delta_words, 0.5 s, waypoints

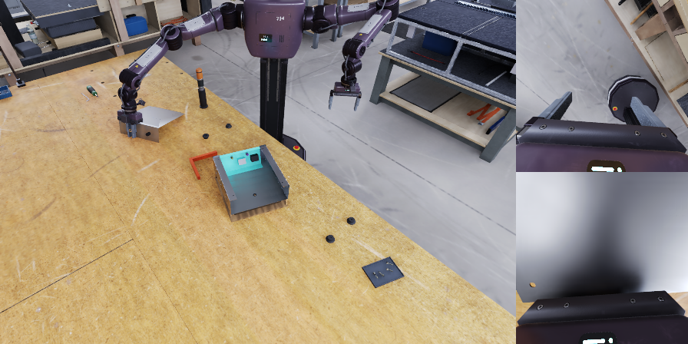R -624 973 1254, -10 96 -26, 94 0 -35, 15. L 410 848 1311, 0 100 0, -99 0 11, 110. Base. Camera 1748, 0 70 71, 100 0 0

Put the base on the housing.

R right 4 up 53 near 1 tipaway 1 ccw 1 tipright 1 close 15 L right 0 tipaway 0 B500500500
